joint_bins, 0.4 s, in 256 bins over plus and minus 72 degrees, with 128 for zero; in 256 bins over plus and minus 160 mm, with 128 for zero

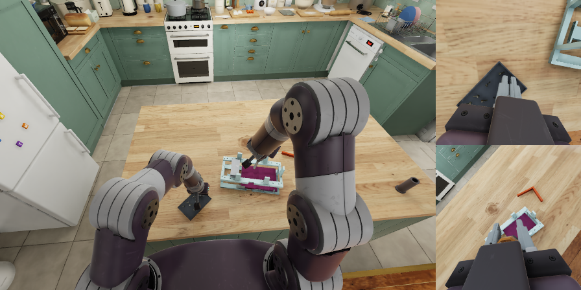R joints -6 17 12 128 63 -30 -18, 482 -247 346, 59 -39 -71, -65 -75 -13, 35. L joints -20 46 61 56 25 3 -16, 452 38 30, 21 -10 -97, -21 -98 6, 6. Torso joints 804. Base. Camera 19 -8 915, 64 -6 -76, -9 -100 0

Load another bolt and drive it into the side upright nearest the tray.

133 155 110 103 165 143 75 70 128 128 129 129 122 123 123 21 128 128 128 128
